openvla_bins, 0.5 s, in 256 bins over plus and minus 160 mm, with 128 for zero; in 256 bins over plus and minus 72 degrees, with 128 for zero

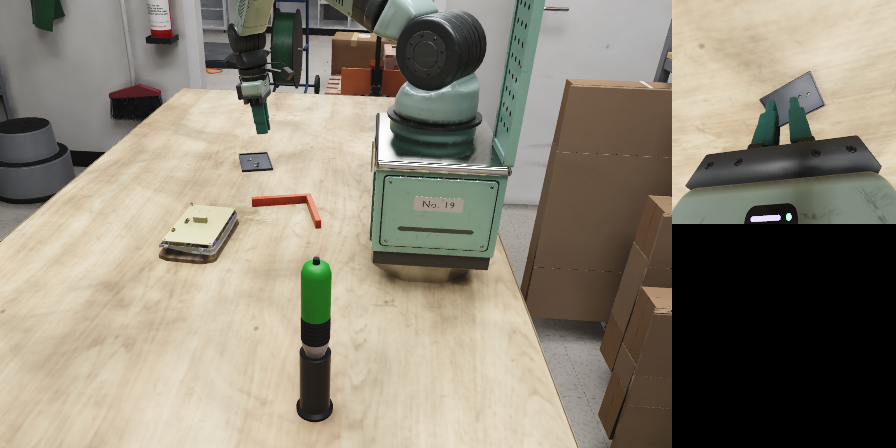R -185 -246 1436, 12 89 44, -10 45 -89, 18. Camera 563, 3 -88 -47

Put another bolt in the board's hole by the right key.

114 125 128 127 76 114 49
